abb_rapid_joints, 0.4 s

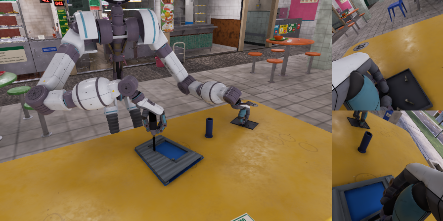R joints 62 37 -59 113 55 -69 3, 606 -9 910, -1 -6 -100, 52 86 -5, 23, tips 20 31 152, 34 72 154, 8 77 154. L joints 25 30 4 91 -9 -107 105, 563 628 763, 10 7 -99, 44 -90 -2, 0, tips 24 -43 133, 27 -73 135, 9 -54 93. Torso joints 519. Base. Camera 1529 -368 1458, -83 38 -42, 43 90 -3
T_ROB_R: MoveAbsJ [62.1,37.3,-58.6,113.1,54.8,-68.9,3.1], vmax, fine, tool0;
T_ROB_R: g_MoveTo 23.1;
T_ROB_R: Set_thumb [20.1,30.8,152.2];
T_ROB_R: Set_index [33.7,71.6,153.6];
T_ROB_R: Set_middle [8.5,77.1,154.0];
T_ROB_L: MoveAbsJ [25.3,30.4,4.2,90.6,-9.4,-106.6,105.2], vmax, fine, tool0;
T_ROB_L: g_MoveTo 0.1;
T_ROB_L: Set_thumb [23.9,-43.1,133.0];
T_ROB_L: Set_index [26.8,-73.3,135.4];
T_ROB_L: Set_middle [8.7,-53.8,92.8];
Set_torso [518.7];
Set_base [0.0,0.0,0.0];

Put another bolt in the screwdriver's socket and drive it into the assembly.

T_ROB_R: MoveAbsJ [62.2,37.2,-58.7,113.1,54.8,-69.1,3.2], vmax, fine, tool0;
T_ROB_R: g_MoveTo 8.1;
T_ROB_R: Set_thumb [22.4,60.8,142.3];
T_ROB_R: Set_index [31.0,59.3,148.2];
T_ROB_R: Set_middle [7.9,60.9,146.7];
T_ROB_L: MoveAbsJ [23.1,31.6,4.1,91.8,-7.9,-102.7,102.2], vmax, fine, tool0;
T_ROB_L: g_MoveTo 0.3;
T_ROB_L: Set_thumb [23.6,-42.8,132.8];
T_ROB_L: Set_index [26.5,-73.0,134.9];
T_ROB_L: Set_middle [8.7,-54.0,92.3];
Set_base [0.1,0.0,0.0];
